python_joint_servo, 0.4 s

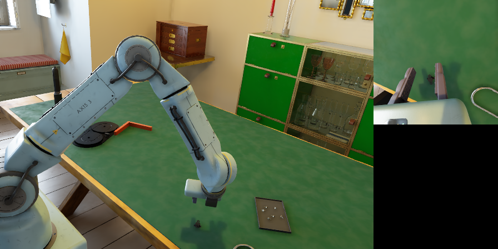R joints 19 42 -26 110 54 54 36, 511 -249 64, 36 26 -90, 58 -82 0, 42. Torso joints 454. Base. Camera -88 -647 640, 69 60 -42, 68 -73 8
arm.servo_j([0.336, 0.735, -0.454, 1.923, 0.936, 0.945, 0.631])
arm.gripper.move(0.042)
torso.move(0.454)
base.move(0.000, 0.000, 0.000)

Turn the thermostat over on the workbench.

arm.servo_j([0.457, 0.762, -0.353, 1.848, 0.749, 1.109, 0.403])
